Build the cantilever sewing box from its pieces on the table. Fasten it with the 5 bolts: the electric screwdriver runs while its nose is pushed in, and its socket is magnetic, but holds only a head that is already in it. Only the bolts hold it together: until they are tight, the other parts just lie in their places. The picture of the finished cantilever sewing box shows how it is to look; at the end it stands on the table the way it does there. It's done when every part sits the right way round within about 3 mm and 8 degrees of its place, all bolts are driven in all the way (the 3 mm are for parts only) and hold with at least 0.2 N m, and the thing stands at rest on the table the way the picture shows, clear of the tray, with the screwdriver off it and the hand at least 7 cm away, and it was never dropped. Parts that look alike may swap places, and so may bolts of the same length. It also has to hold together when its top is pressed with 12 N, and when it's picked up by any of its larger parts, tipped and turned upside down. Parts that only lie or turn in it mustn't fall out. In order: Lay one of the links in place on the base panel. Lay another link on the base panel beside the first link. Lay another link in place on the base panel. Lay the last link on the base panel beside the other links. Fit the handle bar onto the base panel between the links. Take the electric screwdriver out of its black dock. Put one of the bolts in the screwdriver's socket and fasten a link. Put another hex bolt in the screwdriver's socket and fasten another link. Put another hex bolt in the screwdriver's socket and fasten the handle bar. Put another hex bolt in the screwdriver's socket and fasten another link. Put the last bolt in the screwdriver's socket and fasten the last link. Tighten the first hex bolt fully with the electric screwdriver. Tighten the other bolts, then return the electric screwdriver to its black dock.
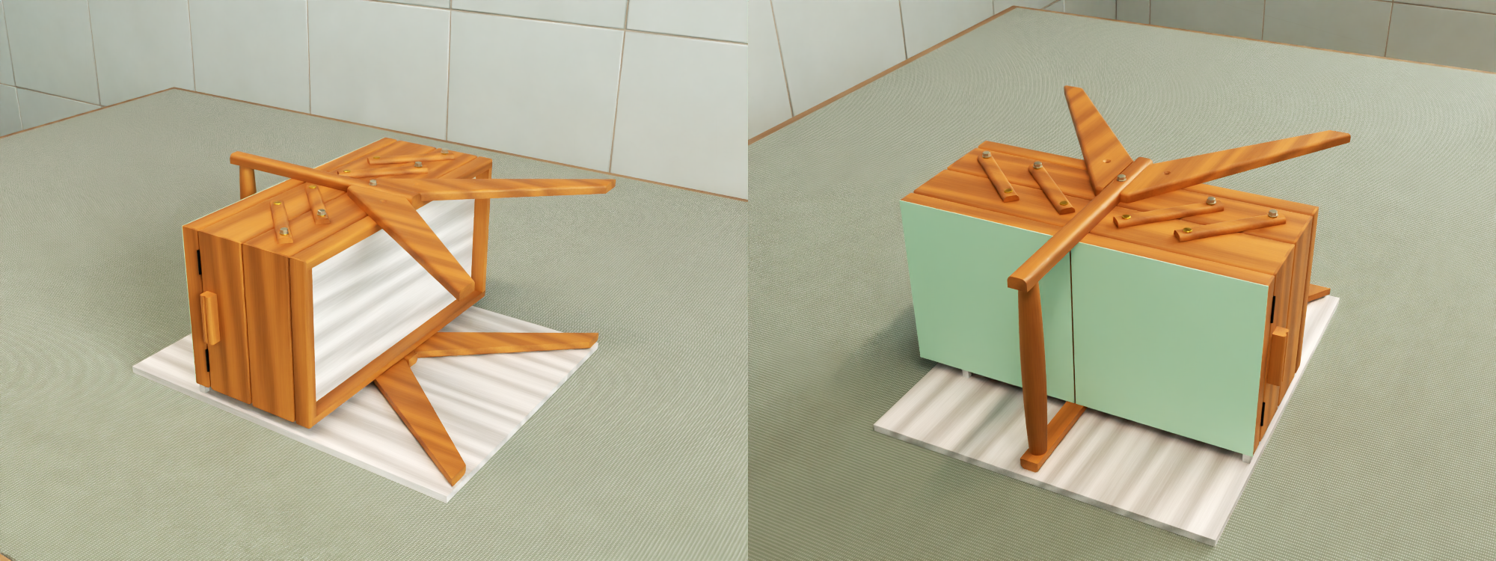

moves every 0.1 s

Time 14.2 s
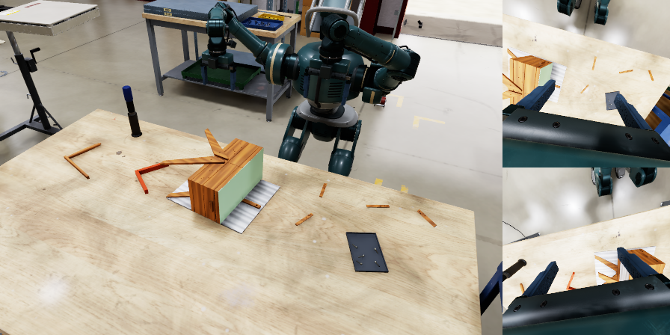C537 R469645568500600500590500457110e469598642 L558625500500600500591500458110e622603520

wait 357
R500499500 L500499500
R500496500 L500496500
R500490500e500490500 L500490500e500490500
R500484500e499482500 L500484500e501482499
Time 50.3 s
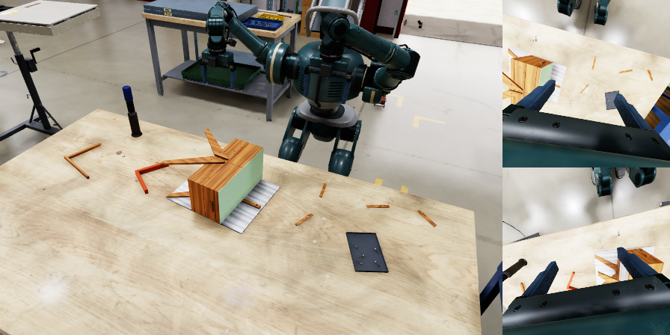C537 R469642568500600500591500457110e469596642 L558622500500600500591500458110e621601520

R500479500e499477500 L500479500e502477499
R500475500e500474500 L500475500e501474499
R500471500e500470500 L500471500e500470499
R500468500e498466500 L500468500e501467498
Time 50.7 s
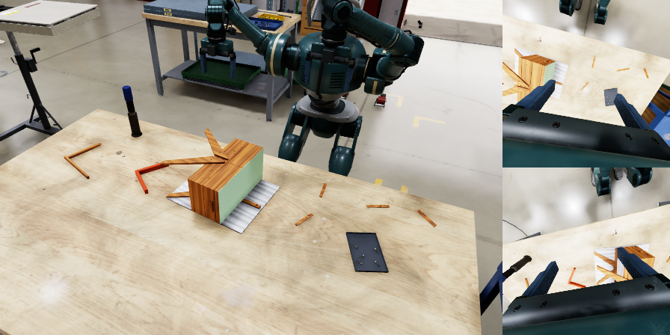C537 R469631568500600500590500457110e470585642 L558611500500600500591500458110e621590521

R500466500e496463501 L500466500e502464496
R500466500e494461501 L500466500e503462493
R500467500e492459501 L499467500e504461490
R500469500e489459502 L499468500e505461488
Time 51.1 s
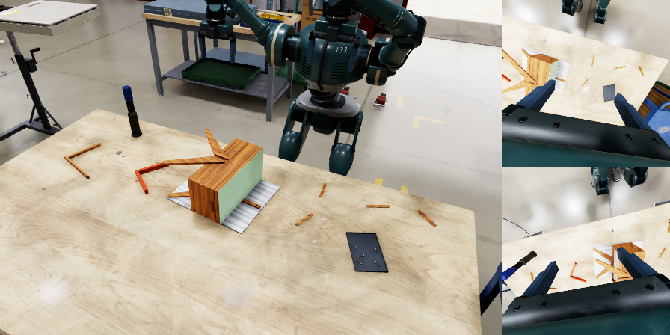C537 R469616567500600500590500457110e473572642 L558596500499600500591501458110e620577524

R500472500e487460502 L499471499e506463485
R500476500e485462502 L499475499e507466483
R500481500e484466503 L499481500e508470481
R500487500e484472503 L499487500e508476481
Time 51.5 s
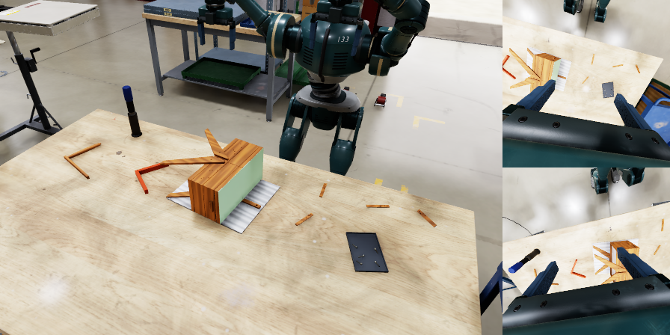C537 R470605568500600500590500457110e473562642 L558585500499600500591501458110e620566524

R500494500e485479502 L499492499e507483483
Re488486502 L499497499e506490486
Le504495490
hold
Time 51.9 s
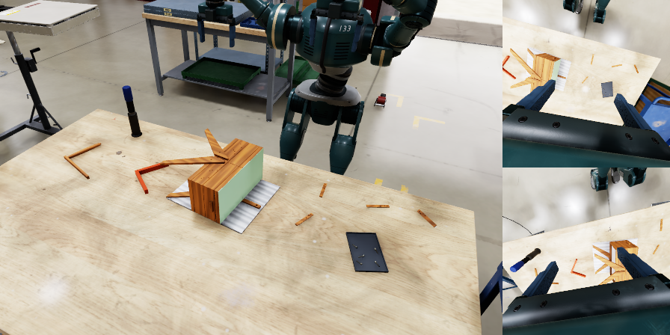C537 R470604567500600500591500457110e470556642 L558583500500600500591500458110e622562520

hold
hold
hold
hold
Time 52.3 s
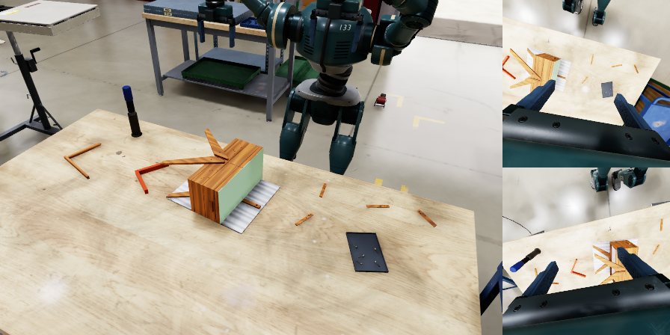C537 R470604568500600500590500457110e470556642 L558584500500600500591500458110e622562520

R500499500 B504501500
B516504500
B530507500
B543510499
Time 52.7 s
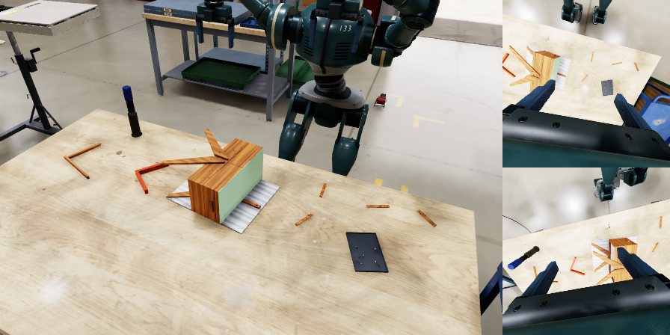C537 R468603562500600500590500457110e468556636 L557583494500600500591500458110e620562513

B552512499
B555513499
B554513500
B548511500
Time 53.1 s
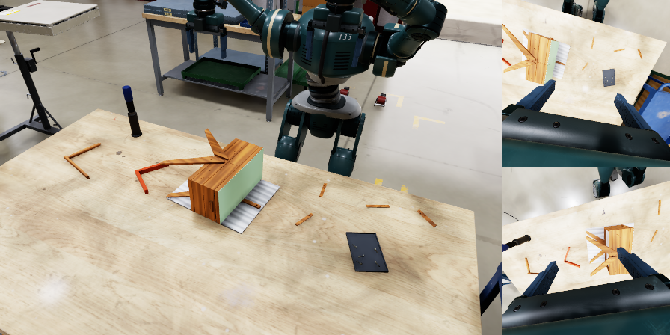C537 R463604537500600500590500457110e463556612 L551584469500600500591500458110e615562490

B537508500
B523505499
B509502499
hold
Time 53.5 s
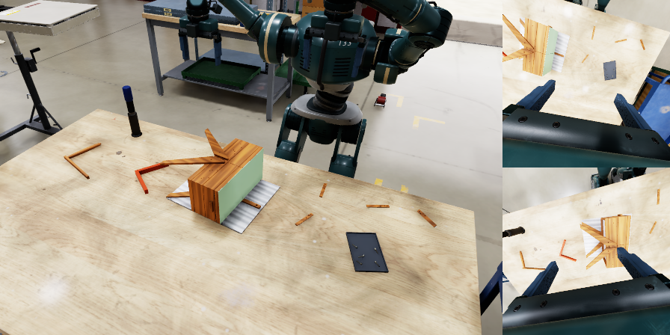C537 R460604525500600501590500457110e461556601 L548584457500600501591500457110e612562478

hold
hold
hold
hold
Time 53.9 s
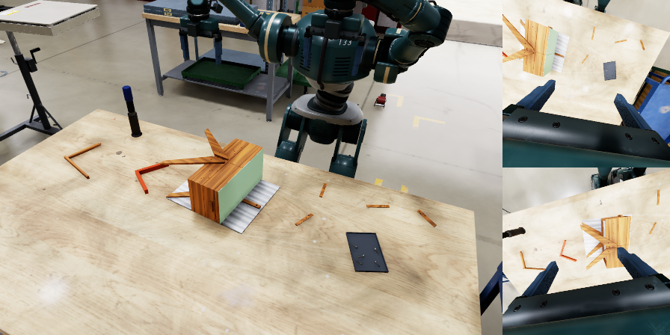C537 R461603526500600500590500457110e461556601 L548583459500600500591500457110e613562479

hold
hold
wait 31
L500500500500500500460
L503503500500497500460
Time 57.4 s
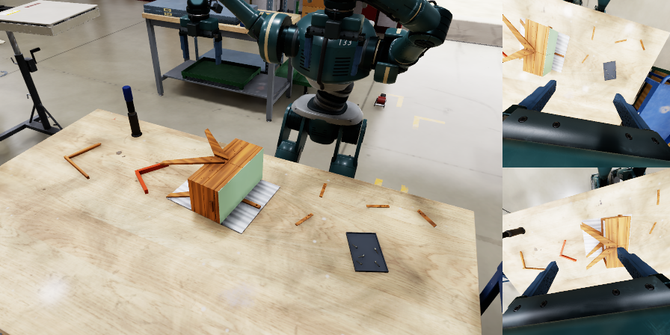C537 R460603526500600500590500457110e461556601 L549584458500600500591500458102e613562478

L507507500500494500460e511499499
L511511500500489500460
L514514500500485500460e522496500
L515518499500483500460e524494502
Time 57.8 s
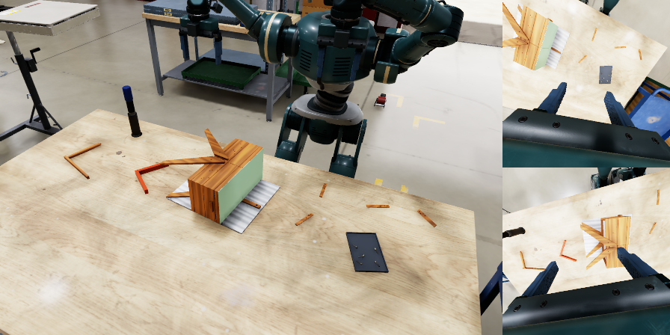C537 R461603526500600500590500457110e461556601 L554589458500600500597500476066e620562478

L517519498500482500460
L517519499500482500500
L516518500500482500500
L516517500501483500500e520503500
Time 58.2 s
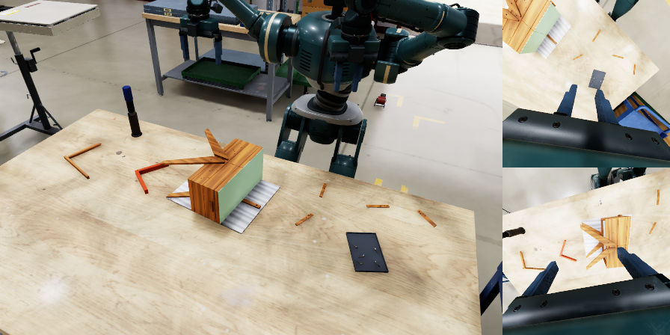C537 R461603526500600500590500457110e461556601 L561598458500600500600500503031e630563477

L515517500501483500500
L515518500500482500500
L516520499500482500500
L516520499500482500500
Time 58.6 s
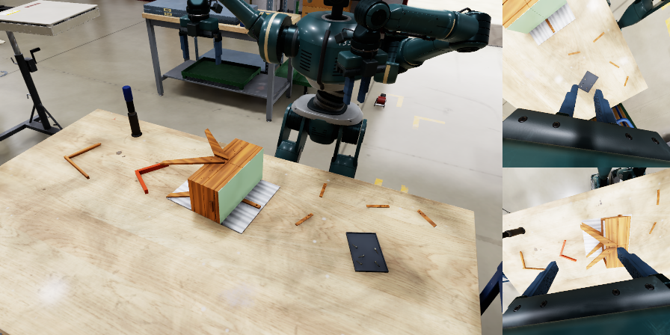C537 R460603526500600500590500457110e461556601 L568606458500600500595500530030e638565477

L516518499500482500500
L516517500500482500500
L516518500500482500500
L516519500500483500500e517504503
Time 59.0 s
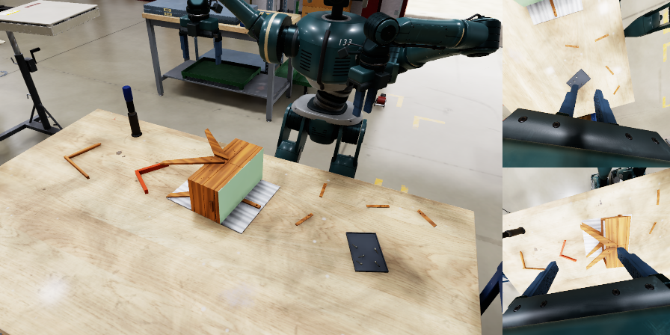C537 R461603526500600500590500457110e461556601 L575614457500600500583500555030e646568477

L515519500500483500500
L515518500500482500500
L516518499500482500500
L516518499500482500500
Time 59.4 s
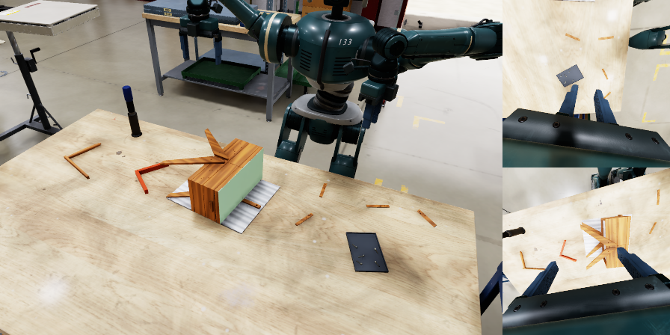C537 R460603526500600500590500457110e461556601 L582622457499600500565501576030e653571479

L516518499500482500500
L516518499500482500500
L517518499500483500500
L518517499500483500500
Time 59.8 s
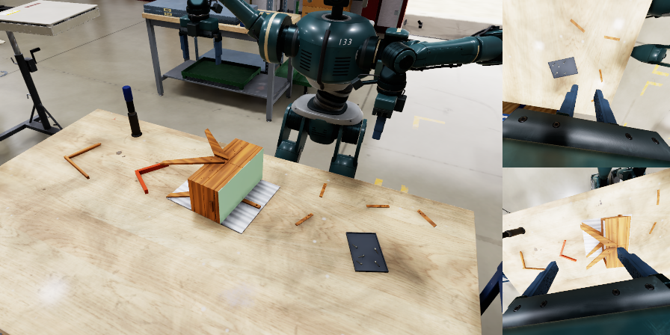C537 R460603526500600500590500457110e461556601 L590630457499600499542501591030e660575480

L518517499500482500500
L516517500500482500500
L515518500500482500500
L516518500500482500500
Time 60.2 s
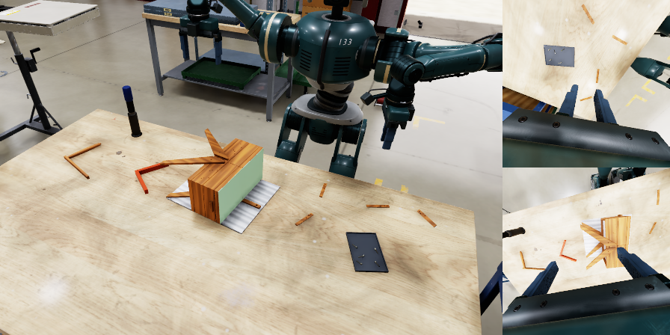C537 R460603526500600500590500457110e461556601 L597638457499600499515501599030e667580482

L517518500500482500500
L517518500500483500500
L517518499500483500500
L516519499500482499500
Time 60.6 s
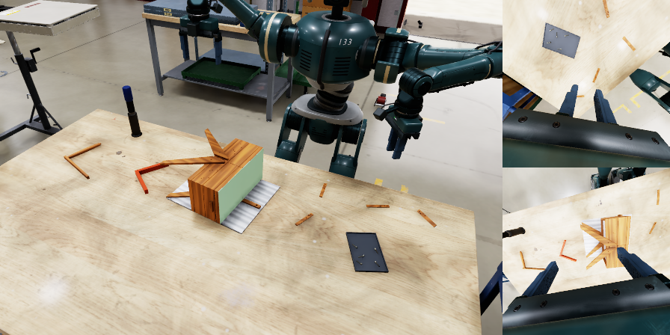C537 R461603526500600500590500457110e461556601 L605646456500600499488501599030e673585485

L515519499500482500500
L515519500500482500500
L515518501500482500500e512516507
L515518501500482500500
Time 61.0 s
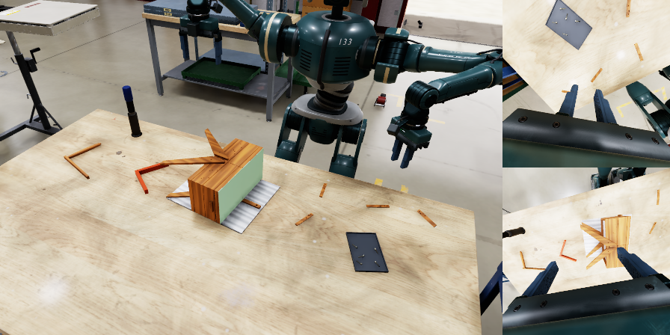C537 R461603526500600500590500457110e461556601 L611655457500600499461501592030e678591488

L516518499500482500500
L516518498500483500500
L516519499500483500500
L516519500500482500500
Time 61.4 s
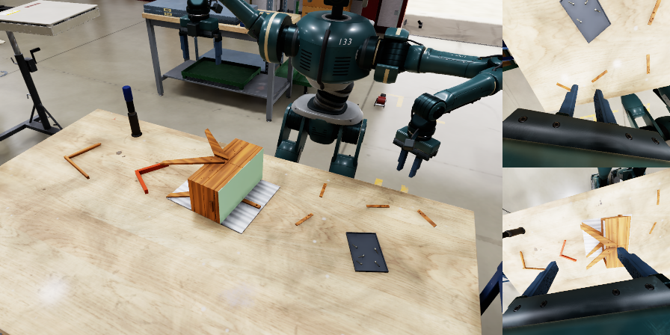C537 R460603526500600500590500457110e461556601 L619663456500600499437500578030e683597492

L516519500500482500500
L516518500500482500500
L516518501500482500500
L516517500500482500500
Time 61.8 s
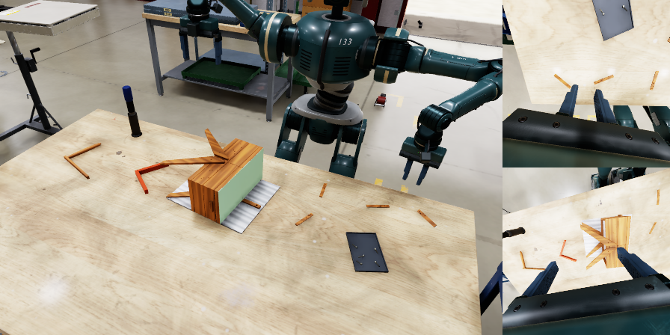C537 R461603526500600500590500457110e461556601 L626671457500600499418500557030e687601496

L517518499500483499500
L516518499500483499500
L515519500500482500500
L515518500500482500500
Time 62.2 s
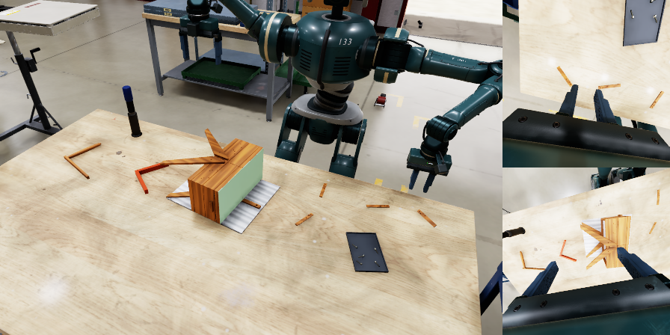C537 R460603526500600500590500457110e461556601 L633680456500600500406501533030e689604500

L516517499500482500500
L517517499499482500500
L517518501500482500500
L517518501500483500500
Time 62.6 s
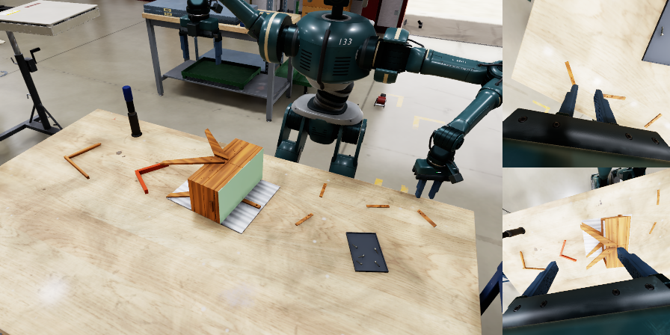C537 R461603526500600500590500457110e461556601 L640687457501600500400501506030e692606503

L517518500500483500500
L517518500500482500500
L518518499500482500500
L517520499500483500500
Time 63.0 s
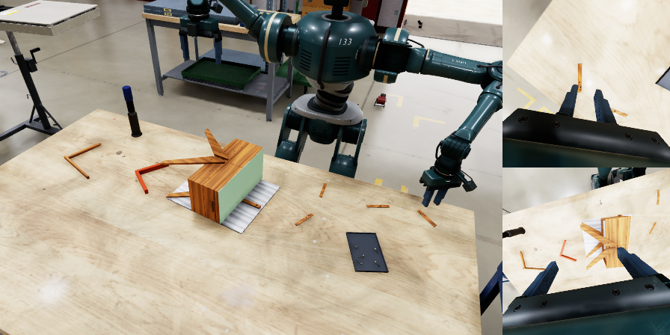C537 R461603526500600500590500457110e461556601 L648696456500600500402500479030e693607506

L514521499500484500500
L509521499499489500500
L504520498499495500500
L501513499
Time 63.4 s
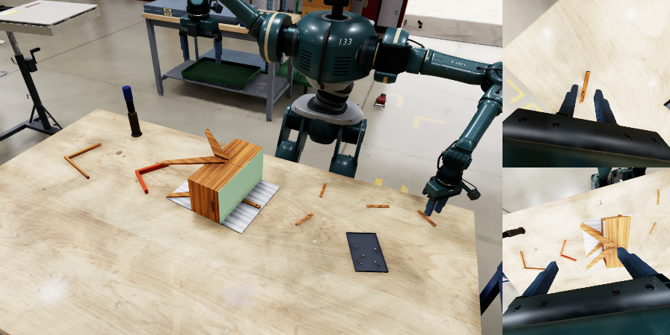C537 R461603526500600500590500457110e461556601 L652705456500600500406500465030e692607503

Le499503499
hold
L500500500
L500500500500500500500
hold
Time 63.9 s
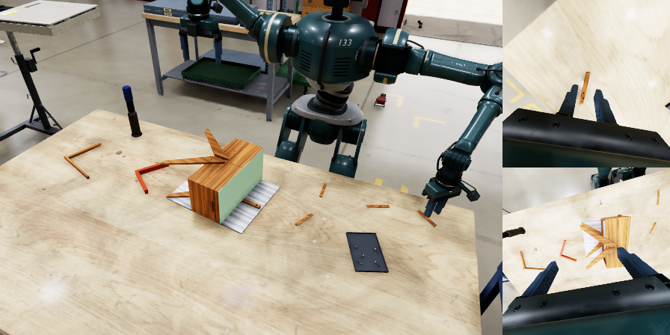C537 R460603526500600500590500457110e461557601 L652705456500600500406500465030e691608503

L500500500
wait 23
L501503500
L503508500500499500500
L505510501
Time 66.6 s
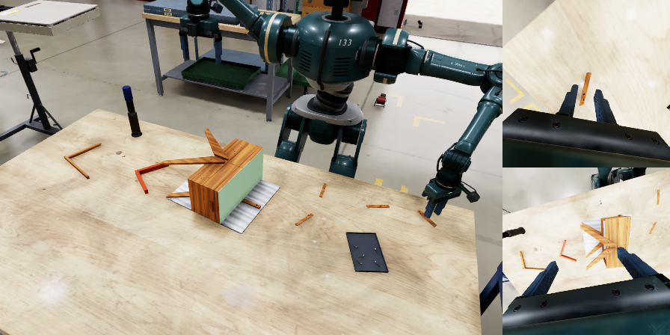C537 R460603526500600500590500457110e461557601 L652707456500600500406500465030e691608502

L505509501500499500500
L503509501
L502511501
L502509501
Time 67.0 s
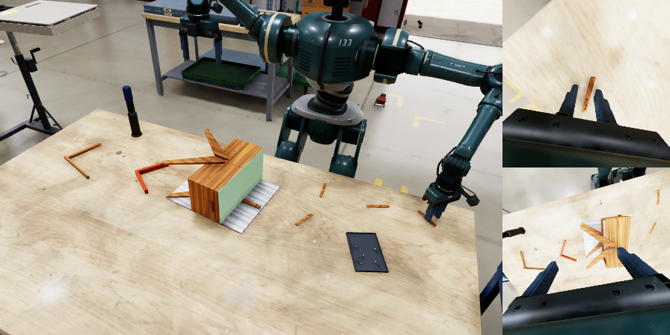C537 R461603526500600500590500457110e461557601 L654711456501600500407500464030e690608501

L503505501
L505502502
L506501503
L504500502
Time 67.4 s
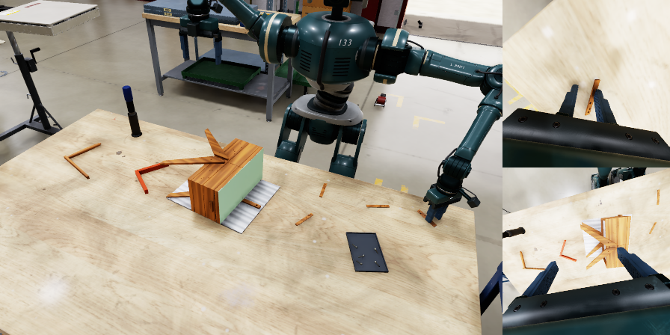C537 R460603526500600500590500457110e461557601 L656713457500600500407500464030e690608502

hold
L498498500
L495496499
L493498497e498503498
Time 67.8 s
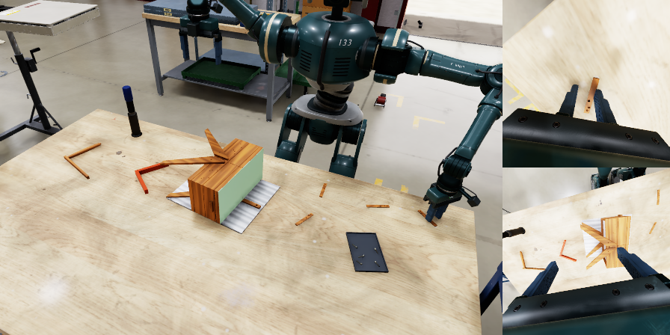C537 R461603526500600500590500457110e461557601 L655712457500600500407500464030e691608502

L492501496
L493504497
L497505498
L500505500
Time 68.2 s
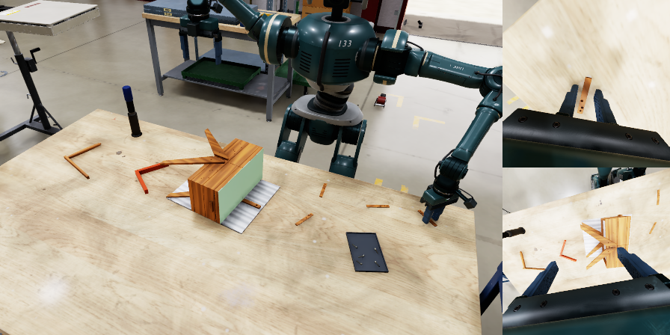C537 R460603526500600500590500457110e461557601 L652713456501600500407500464030e689609499

hold
hold
hold
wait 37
R500500501499501499500
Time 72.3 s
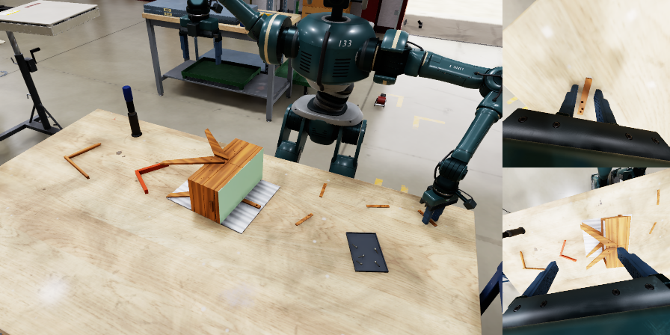C537 R461603526500600500590500457110e461557601 L652714456500600500407500464030e689609499

R499500502498504498500
R497499503496507497500
R496499504494510495500
R496499505492513493500e496511519
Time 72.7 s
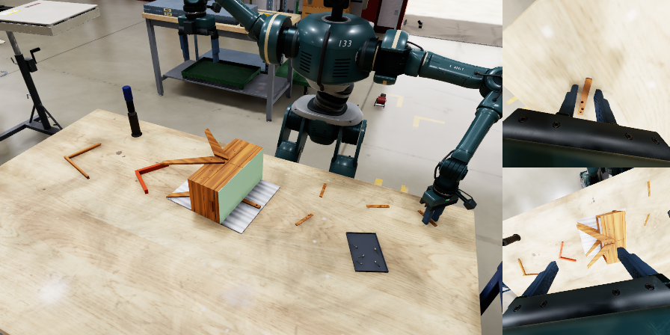C537 R459603528506600492584491446110e460560605 L652714456500600500407500464030e689609499

R496499505491516491500
R497499504490518488500e494519523
R499500502488519485500
R501499500488520483500e492530524
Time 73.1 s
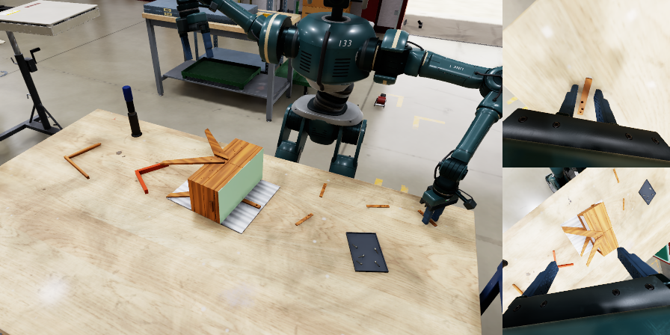C537 R458603530521594472561465429110e457569616 L652714456500600500407500464030e689609499

R503499498488520480500
R507498494489520477500e491537517
R511496490489518473500e492539512
R516493487490516471500
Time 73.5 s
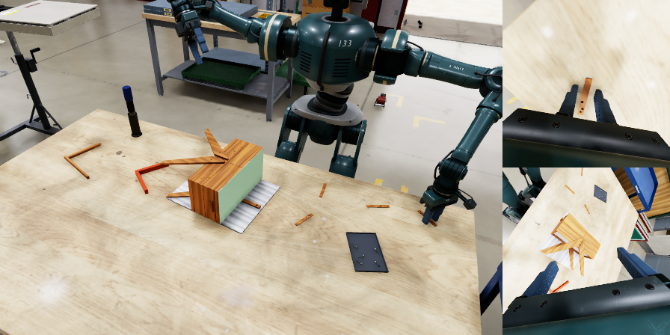C537 R462602526541575448520437425110e453585623 L652714456500600500407500464030e689609499

R521491483492513469500
R526488479494510466500
R531487476498507463500
R535489472503503461500e489544470
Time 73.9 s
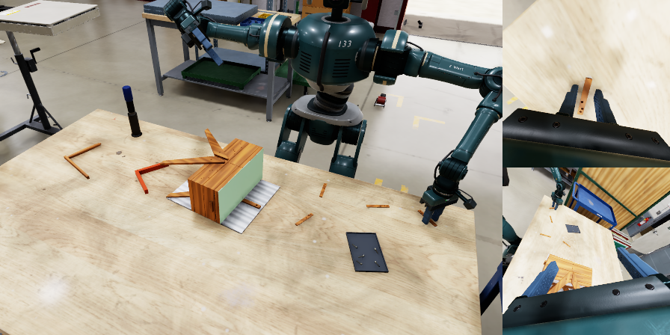C537 R473597518562547437479432429110e448605619 L652714456500600500407500464030e689610499

R537496467509500460500e490543460 Le499499499
R536506463515499461500e493534459
R534517464521499464500e497529463 Le501502502
R532524466523498468500e500524466
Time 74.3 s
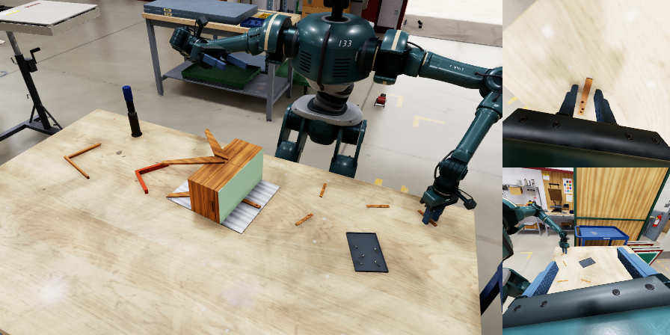C537 R491600501583515446449478417110e445621601 L653714456500600500407500464030e689610499

R531530468524498471500
R531534471525498475500e503518473
R531535476525497479500
R530533480523498483500e505513478
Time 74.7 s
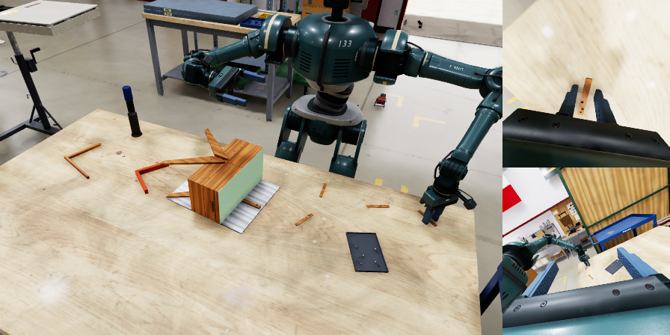C537 R506615489588503453454529416110e447630588 L652714456500600500407500464030e689610499

R529531483521498486500
R527527487519498488500e505508482
R523523490516498491500
R519518493513498493500
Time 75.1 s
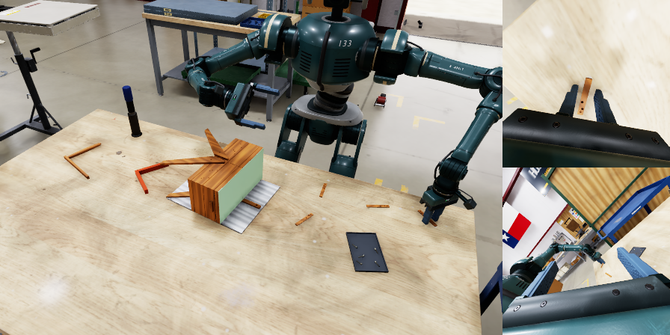C537 R517625484590500457465557426110e449634580 L652714456500600500407500464030e689610499

R515514495510499495500
R510510497506499497500
R505504499503499499500e499498497
R501502500501500500500
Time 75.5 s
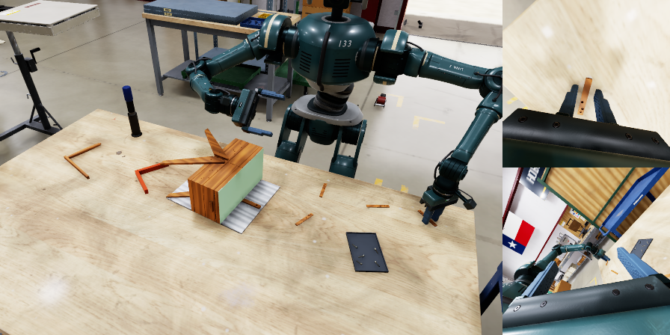C537 R521629483591500458468565431110e450636577 L652714456501600500407500464030e689610499

hold
hold
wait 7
L500500500500499500470
hold
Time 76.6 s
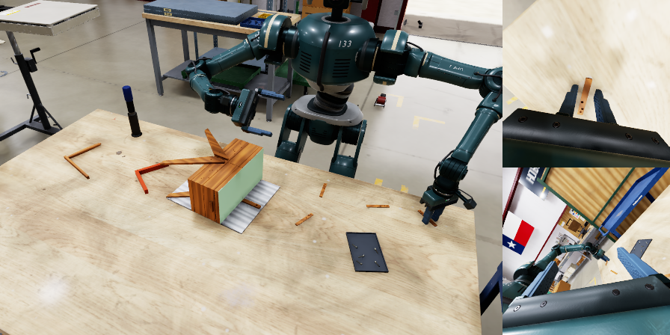C537 R521629483591500458468565431110e450636577 L652714456500600500407500463029e689610499

hold
hold
hold
hold
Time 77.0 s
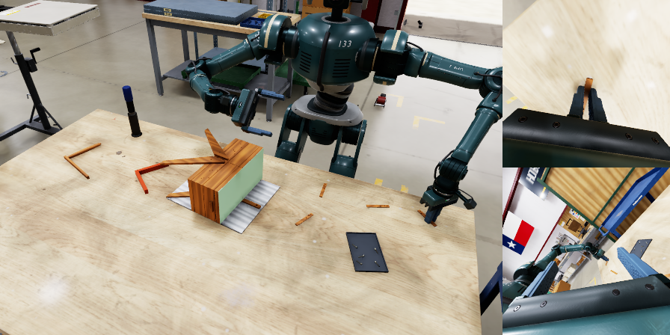C537 R521629483591500458468565431110e450636577 L652714456500600500407500463010e689610499

R500500500500500500460 L500497500
R500500500500500500460 L500487501500501500500
R500499500500500500460 L495477502499502502500
R500499501500500500460 L482474502497505506500
